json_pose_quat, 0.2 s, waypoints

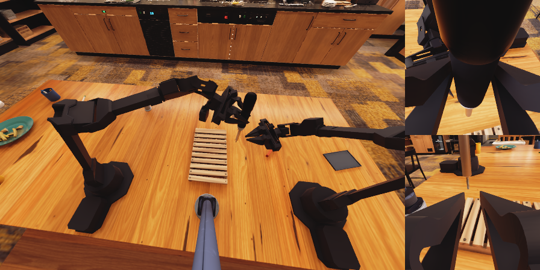R 258 -150 187, -26 96 -12, 97 26 -1, 14. L 238 -102 324, -19 -87 -45, -98 21 0, 29. Camera -87 8 659, 58 6 -81, 11 -99 0
{"right": {"position": [0.258, -0.150, 0.187], "rotation": [0.529, -0.457, -0.591, -0.403], "gripper": 0.014}, "left": {"position": [0.238, -0.102, 0.324], "rotation": [0.409, 0.534, -0.662, 0.330], "gripper": 0.029}}

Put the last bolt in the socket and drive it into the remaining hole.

{"right": {"position": [0.260, -0.161, 0.187]}, "left": {"gripper": 0.025}}
